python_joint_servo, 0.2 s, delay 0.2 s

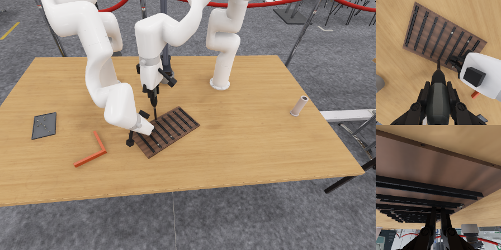R joints 10 23 11 123 31 55 38, 417 -94 796, -42 37 -83, -66 -76 0, 8. L joints 18 7 36 114 -4 61 116, 357 -64 966, -1 0 -100, 86 -51 -1, 30. Camera 1005 -18 1514, -63 11 -77, 11 99 6
right.servo_j([0.179, 0.410, 0.185, 2.153, 0.545, 0.963, 0.671])
right.gripper.move(0.008)
left.servo_j([0.321, 0.125, 0.626, 1.982, -0.074, 1.065, 2.019])
left.gripper.move(0.030)

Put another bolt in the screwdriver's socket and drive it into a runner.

right.servo_j([0.179, 0.416, 0.186, 2.161, 0.549, 0.950, 0.664])
right.gripper.move(0.009)
left.servo_j([0.322, 0.125, 0.626, 1.990, -0.075, 1.056, 2.021])
left.gripper.move(0.000)
